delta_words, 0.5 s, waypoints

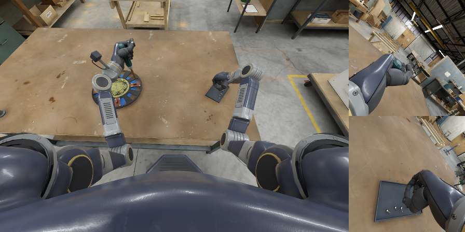R 260 568 471, 0 100 0, -48 0 88, 0, tips 18 41 105, 19 54 107, 6 45 62, -10 43 56, -22 42 51. L -165 330 515, 86 1 51, 51 15 -85, 0, tips 34 -65 102, 20 -41 66, 5 -39 66, -9 -34 62, -22 -32 59. Base. Head 0 64. Camera 1350, 0 90 44, 100 0 0

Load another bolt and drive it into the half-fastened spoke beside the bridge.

R left 10 up 19 near 5 tipaway 3 ccw 1 tipright 4t502514491i503487492m500500500r500500500l501499501 L right 21 up 6 near 7 tipnear 1 cw 3t499498498i501494490m500494490r499489494l500492491 B500500500 E499500
